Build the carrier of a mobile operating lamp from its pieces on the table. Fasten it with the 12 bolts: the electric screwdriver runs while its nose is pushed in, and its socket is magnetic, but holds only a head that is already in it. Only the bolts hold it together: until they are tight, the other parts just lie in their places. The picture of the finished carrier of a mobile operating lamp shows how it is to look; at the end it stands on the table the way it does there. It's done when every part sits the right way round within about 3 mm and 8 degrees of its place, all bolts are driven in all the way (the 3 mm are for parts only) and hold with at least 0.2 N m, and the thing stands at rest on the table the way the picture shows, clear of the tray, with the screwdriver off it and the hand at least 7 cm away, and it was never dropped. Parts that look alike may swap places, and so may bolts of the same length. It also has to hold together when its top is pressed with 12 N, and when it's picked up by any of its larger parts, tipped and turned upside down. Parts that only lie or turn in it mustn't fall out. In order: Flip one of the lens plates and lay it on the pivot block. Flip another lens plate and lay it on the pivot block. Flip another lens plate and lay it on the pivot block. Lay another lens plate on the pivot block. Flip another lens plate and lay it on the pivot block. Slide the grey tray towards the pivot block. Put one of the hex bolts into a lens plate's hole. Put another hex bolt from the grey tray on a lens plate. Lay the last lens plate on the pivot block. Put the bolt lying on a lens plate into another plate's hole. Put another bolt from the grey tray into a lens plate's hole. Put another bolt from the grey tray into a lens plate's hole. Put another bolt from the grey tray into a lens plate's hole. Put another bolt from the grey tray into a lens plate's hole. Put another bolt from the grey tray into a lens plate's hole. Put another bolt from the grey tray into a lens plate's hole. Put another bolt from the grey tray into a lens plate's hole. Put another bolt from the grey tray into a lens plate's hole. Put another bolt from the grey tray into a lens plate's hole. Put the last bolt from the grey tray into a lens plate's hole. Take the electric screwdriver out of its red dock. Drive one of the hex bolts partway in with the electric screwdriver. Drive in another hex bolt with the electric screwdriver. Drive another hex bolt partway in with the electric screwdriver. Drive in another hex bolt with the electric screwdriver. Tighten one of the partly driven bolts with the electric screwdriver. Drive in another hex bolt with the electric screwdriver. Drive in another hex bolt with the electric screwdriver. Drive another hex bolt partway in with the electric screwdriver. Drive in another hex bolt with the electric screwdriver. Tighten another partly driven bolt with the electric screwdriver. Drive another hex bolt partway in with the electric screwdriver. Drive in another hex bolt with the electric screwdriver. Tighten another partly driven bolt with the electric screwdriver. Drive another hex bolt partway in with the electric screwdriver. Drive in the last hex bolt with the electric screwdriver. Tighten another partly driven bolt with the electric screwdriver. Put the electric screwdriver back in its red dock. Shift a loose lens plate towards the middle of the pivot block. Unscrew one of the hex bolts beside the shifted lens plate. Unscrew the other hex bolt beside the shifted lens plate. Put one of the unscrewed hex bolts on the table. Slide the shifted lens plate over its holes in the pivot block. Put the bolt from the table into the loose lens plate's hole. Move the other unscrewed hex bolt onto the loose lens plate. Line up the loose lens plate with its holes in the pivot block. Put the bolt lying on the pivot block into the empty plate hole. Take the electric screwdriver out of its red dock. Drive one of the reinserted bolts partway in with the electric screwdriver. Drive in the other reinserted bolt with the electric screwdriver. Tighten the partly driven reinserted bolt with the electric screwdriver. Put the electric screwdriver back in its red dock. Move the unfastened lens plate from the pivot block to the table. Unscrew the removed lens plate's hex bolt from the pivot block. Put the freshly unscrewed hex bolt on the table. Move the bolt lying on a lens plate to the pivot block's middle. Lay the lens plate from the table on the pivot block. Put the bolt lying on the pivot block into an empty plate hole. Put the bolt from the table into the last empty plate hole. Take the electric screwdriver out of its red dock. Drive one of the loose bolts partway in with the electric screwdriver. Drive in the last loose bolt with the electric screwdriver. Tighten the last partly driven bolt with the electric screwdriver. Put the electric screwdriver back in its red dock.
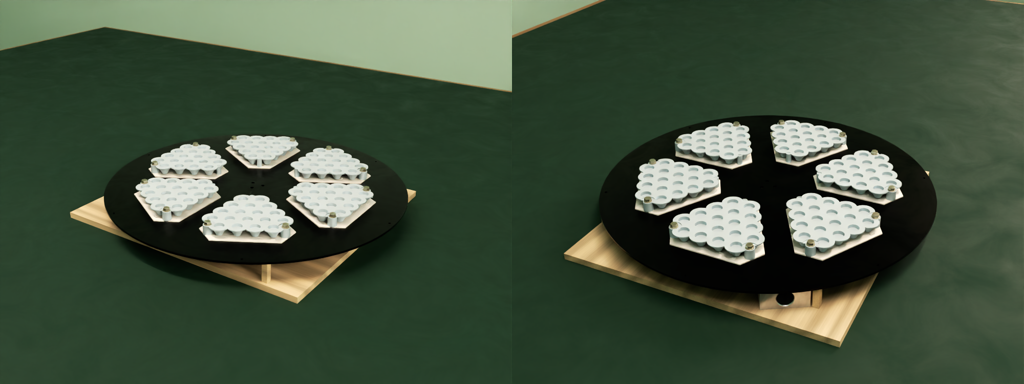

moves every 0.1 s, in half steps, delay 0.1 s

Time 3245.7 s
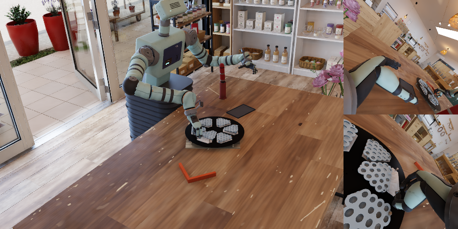C529 R517744628500600503530502405007t514526590i515554591m505536562e438677646 L608717768439503421421490561081t513510603i518412605m504410606e551728853

R497498497i500495500
Ri500495500
Rt500501500i500495500
R499496501t500502500i500495500
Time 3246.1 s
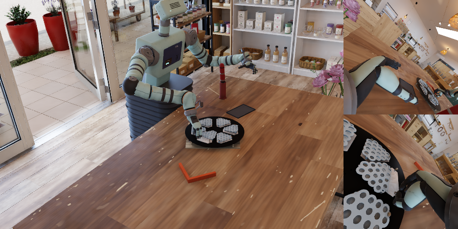C529 R517744627500600503530502405000t514529590i515548592m505536562e438677646 L608717768439503421421490561081t513510603i518412605m504410606e551728853

Rt500503500i500495500
Rt500504500
Rt500504500i500500499
Rt500499500i500499499
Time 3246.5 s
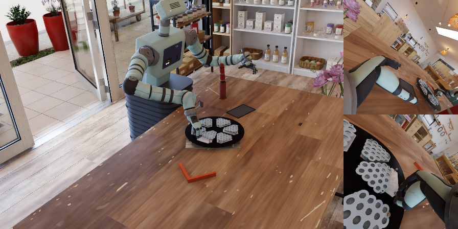C529 R517744627500600503530502405000t514532591i515545593m505536562e438676646 L608717768439503421421490561081t513510603i518412605m504410606e551728853

Rt501501499i501496498
Rt501503497i501493497m500500497
Ri501494497
Rt500504498
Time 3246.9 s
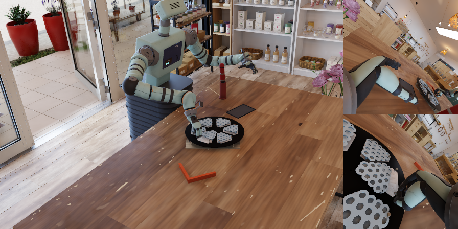C529 R517744627500600503530502405000t515531590i516545592m506536560e438676646 L607717768439503421421490561081t513510603i518412605m504410606e551728853

Rm500500497
hold
Rm500500497
Rt501504498m500500497
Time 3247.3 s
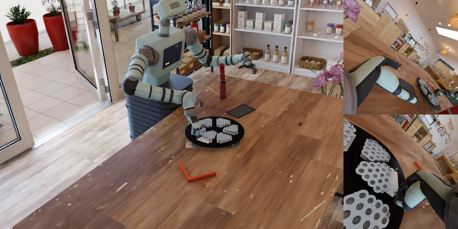C529 R517744627500600503530502405000t514531590i516545592m506536557e438676646 L607717768439503421421490561081t513510603i518412605m504410606e551728853

hold
Rm500500498
Rm500501498
hold
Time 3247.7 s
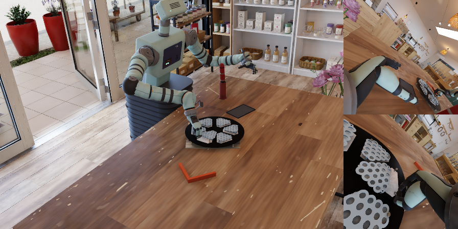C529 R517744627500600503530502405000t514531590i516545592m506537554e438676646 L607717768439503421421490561081t513510603i518412605m504410606e551728853

hold
hold
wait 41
Ri501494496
hold
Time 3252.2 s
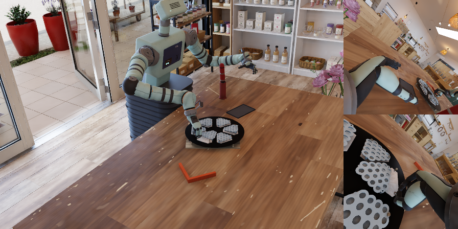C529 R517744627500600503530502405000t514531590i516545592m506538553e438676646 L607717768439503421421490561081t513510603i518412605m504410606e551728853

hold
hold
hold
hold
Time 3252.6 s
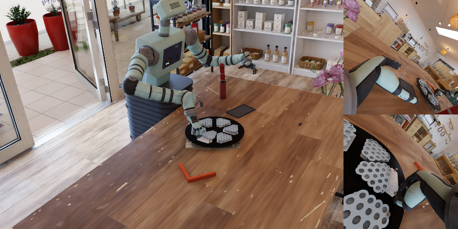C529 R517744627500600503530502405000t515531590i516545592m506538553e438676646 L607717768439503421421490561081t513510603i518412605m504410606e551728853

hold
R499498501500494500500
R499498501500486500500
R500496503500474500500i501494497
R500496503500462500500
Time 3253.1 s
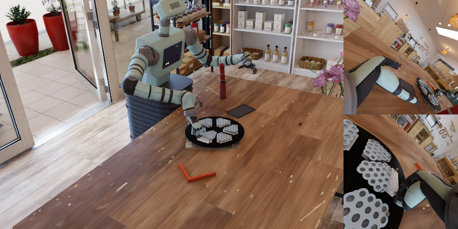C529 R517744627500600503537503407000t515531590i516545592m506538553e436676646 L608717768439503421421490561081t513510603i518412605m504410606e551728853

R500496503500456500500
R499496501499456499500
R499496501499456499500
R499496501500454500500
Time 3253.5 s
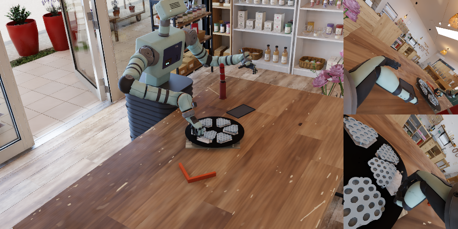C529 R517744627499600502565502424000t515532590i516544592m506538553e431673647 L607717768439503421421490561081t513510603i518412605m504410606e551728853

R497498503501454499500t500503499m500500499
R497496503501456499500
R496496504500456500500
R497498503500454500500
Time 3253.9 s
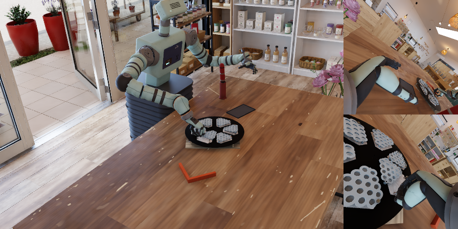C529 R516744628498600502587502451000t515534589i516543591m506537552e430671647 L608717768439503421421490561081t513510603i518412605m504410606e551728853

R499498501500454500500
R500498500500456500500
R500498500500454500500
R501498501500454500500
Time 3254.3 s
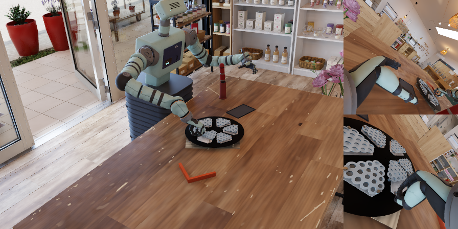C529 R516744627497600501599503483000t515534589i516543591m506537552e430672647 L607717768439503421421490561081t513510603i518412605m504410606e551728853

R500498503501454499500i501496498
R499498504501454499500
R499498504500456500500
R499498501500456500500
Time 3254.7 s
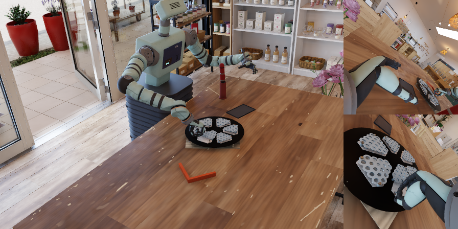C529 R516744627498600500598502518000t515534589i517542591m506537552e433677647 L607717768439503421421490561081t513510603i518412605m504410606e551728853

R499498501500454500500
R499498501499454499500i500496498e530514496
R499496501500456500500
R499496501499456501500
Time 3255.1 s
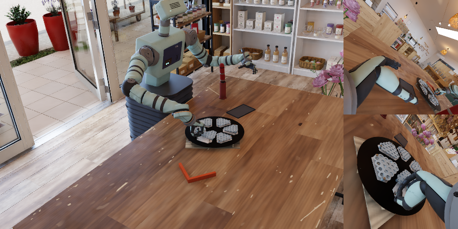C529 R515744627498600499586502551000t515534589i516542591m506537552e439680646 L607717768439503421421490561081t513510603i518412605m504410606e552729853

R499498501499460501500t501503499
R499498501500470500500
R499498501500482500500
R499498501
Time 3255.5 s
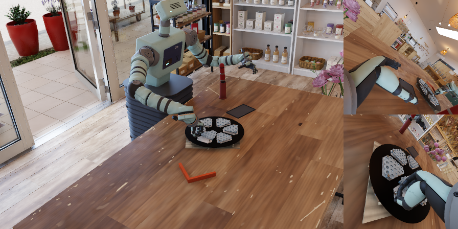C529 R515744627499600499569502572000t515534589i516542591m506537552e444683646 L608717768439503421421490561081t513510603i518412605m504410606e551729853

hold
hold
hold
hold
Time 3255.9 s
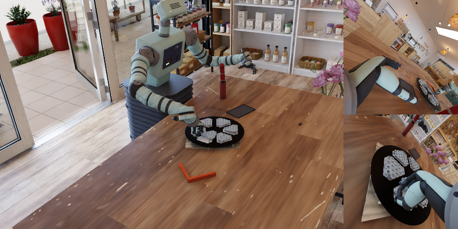C529 R515744627498600499568502573000t515534589i516542591m506537552e444683646 L607717768439503421421490561081t513510603i518412605m504410606e551729853

Ri501497498m500500501
Rt500498500i500502499m500500504
Rt500493501i499509500m500499507
Rt500491502i498511501m500500507
Rt500493501m500500505
Ri499505500m500500504
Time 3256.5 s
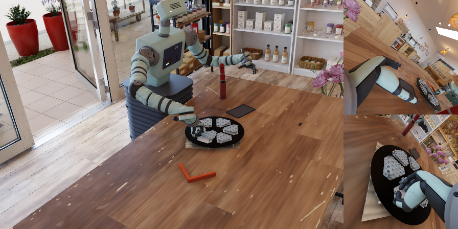C529 R515744627498600499568502573006t515526591i515552592m506537560e444683646 L607717768439503421421490561081t513510603i518412605m504410606e551729853

Rm500500502
Rm500500502
hold
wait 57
R499496501500512500500
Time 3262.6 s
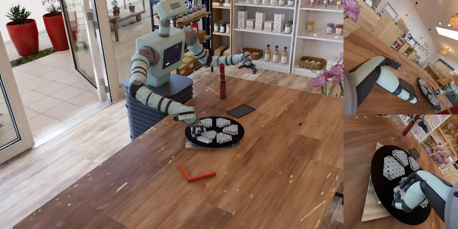C529 R515744627498600499568502573008t515525590i515554591m506537563e444683646 L607717768439503421421490561081t513510603i518412605m504410606e551729853

R499496501500528500500
R497496503500546500500
R497498500500560500500
R497498500500568500500
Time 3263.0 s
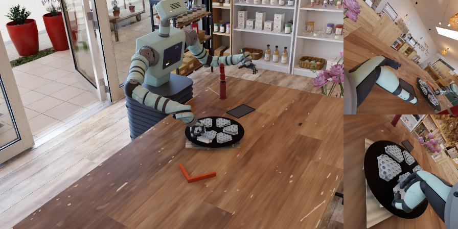C529 R515744627497600499589503546008t515525590i515554591m506537563e437680646 L607717768439503421421490561081t513510603i518412605m504410606e551729853

R497498500500572500500
R497498500499572499500
R499496501499570499500
R500496503500570500500
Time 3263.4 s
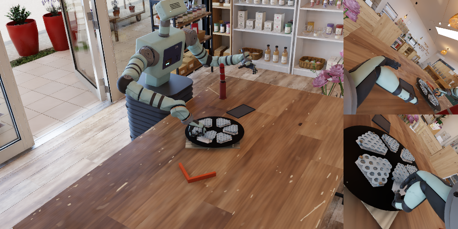C529 R515744627497600500600503493008t515525590i515554591m506537563e431672647 L607717768439503421421490561081t513510603i518412605m504410606e551729853

R497496503500570500500
R499496501499570499500
R500498500499572499500e511504497
R500498500499572499500
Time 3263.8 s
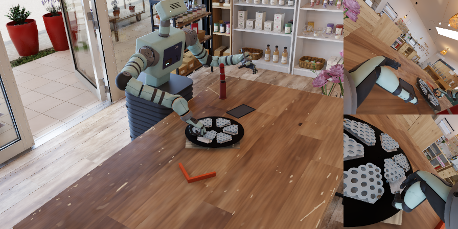C529 R516744628498600502582503443008t515525590i515554591m506537563e431670647 L607717768439503421421490561081t513510603i518412605m504410606e552729853

R500496500499570499500
R499494499500560500500
R497496500499544501500
R499496501499526501500
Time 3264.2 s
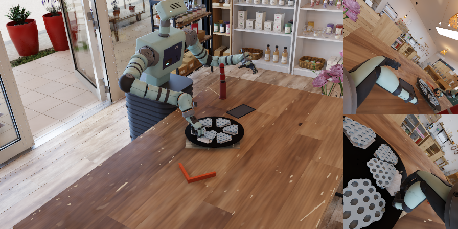C529 R517744628500600503550502413008t515525590i515554591m506537563e435673646 L608717768439503421421490561081t513510603i518412605m504410606e552729853

hold
hold
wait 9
Rt500504500i501496500
Rt500505500
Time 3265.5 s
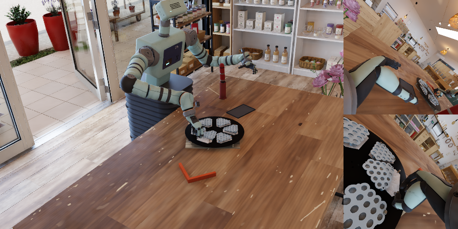C529 R517744628500600502546502411007t515526590i515554591m506537563e435673646 L608717768439503421421490561081t513510603i518412605m504410606e552729853

R497496503i501495500
Ri500495500
Ri500495500
R499498501t500502500i500495500
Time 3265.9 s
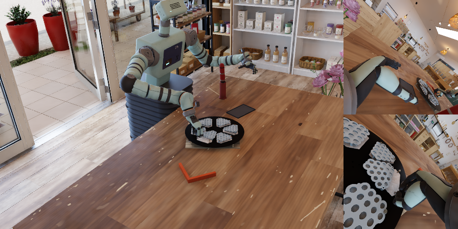C529 R517744628500600502546502411000t515530590i515547592m506537563e435673646 L607717768439503421421490561081t513510603i518412605m504410606e552729853

Rt500503500i501495500
Rt500503500
Rt500504500
R499498501t500504500
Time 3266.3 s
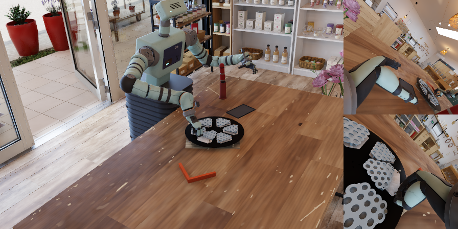C529 R517744628500600502546502411000t515532591i516543592m506537563e435673646 L608717768439503421421490561081t513510603i518412605m504410606e552729853

R499500501t500502500
Rt500502498i500497498m500500499
R497500500500496500500t501503497i501496498m500500497
R499498499500486500500
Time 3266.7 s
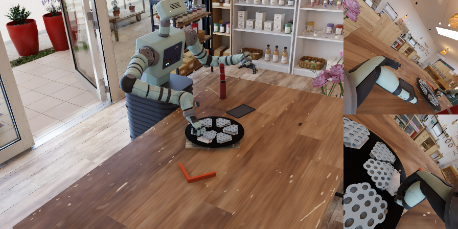C529 R517744628499600502547502412000t515533591i516542591m506537562e435673646 L608717768439503421421490561081t513510603i518412605m504410606e552729853

R500498500500474500500m500500497
R499498501500462500500m500500497
R499498501500454500500t500504498
R499498501500452500500m500500497
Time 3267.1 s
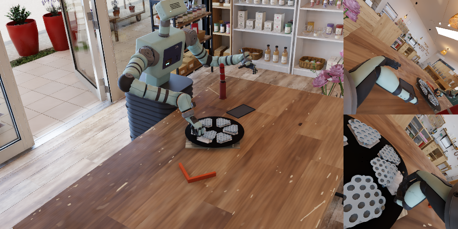C529 R517744628498600502569503428000t515533590i517541591m506537558e432672647 L607717768439503421421490561081t513510603i518412605m504410606e552729853

R497498500501450499500
R499498501501450499500m500500497
R497498500500450500500
R499498501500450500500
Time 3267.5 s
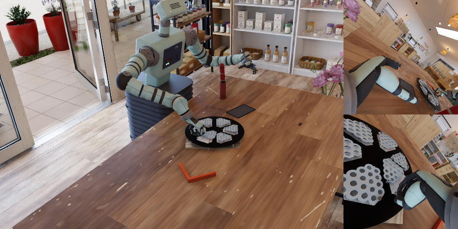C529 R516744628498600501591503459000t514533590i517541591m506537555e430669647 L607717768439503421421490561081t513510603i518412605m504410606e552729853

R499498501500450500500
R499498501500450500500
R499498501500450500500
R499498501500450500500
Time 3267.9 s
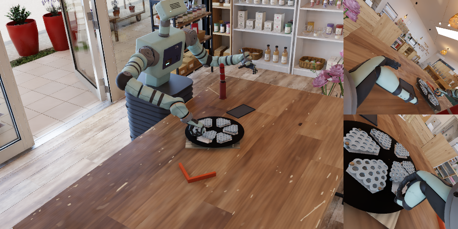C529 R515744628497600500600503496000t514533590i517541591m506537554e431671647 L607717768439503421421490561081t513510603i518412605m504410606e552729853

R499498501501450499500
R500498503501450499500
R500498503500450500500
R500498503500450500500e533518496
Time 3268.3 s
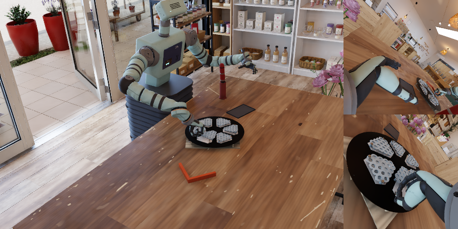C529 R515744627498600500594502534000t514533590i517541591m506537554e434677647 L607717768439503421421490561081t513510603i518412605m504410606e552729853

R500498503500450500500
R501496501499450501500
R500498503499456501500
R500498503500466500500
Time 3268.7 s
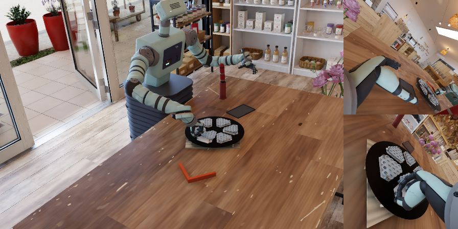C529 R515744627498600499576502565000t514533590i517541591m506537554e442680646 L607717768439503421421490561081t513510603i518412605m504410606e552729853

R499498501500476500500
R499498501499488501500
hold
hold
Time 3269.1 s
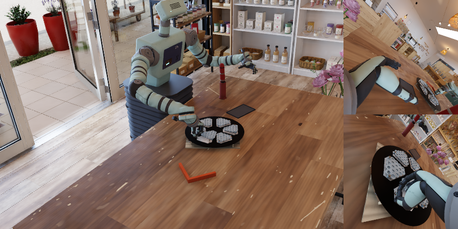C529 R515744627498600499568502573000t514533590i517541591m506537554e445681646 L607717768439503421421490561081t513510603i518412605m504410606e552729853

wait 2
Rt501503499
Rt501499500i499502500m500500503
Rt500494501i498509501m500499506
Rt500492501i498512501m500499507
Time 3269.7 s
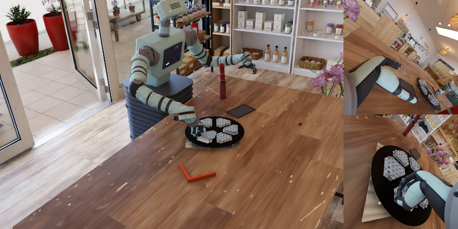C529 R515744627498600498568503573000t515533590i517543591m506537556e445681646 L607717768439503421421490561081t513510603i518412605m504410606e552729853

Rt500492501m499500505
Ri499506500
Rt500498500i499502500
Rm500500501
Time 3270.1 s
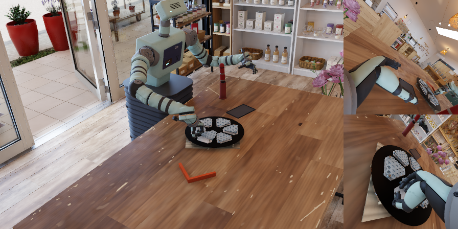C529 R515744627498600498568503573008t514525591i515554592m505536562e445681646 L607717768439503421421490561081t513510603i518412605m504410606e552729853

hold
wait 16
R499496501500510500500
R499496501500524500500
R499498501500542500500
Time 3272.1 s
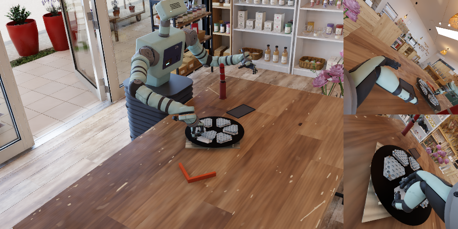C529 R515744627498600499572503569008t514525591i515554592m505536562e442680646 L608717768439503421421490561081t513510603i518412605m504410606e551729853

R497498500500560500500
R497496500499568499500
R497498500499570499500e466466502
R497498500500572500500
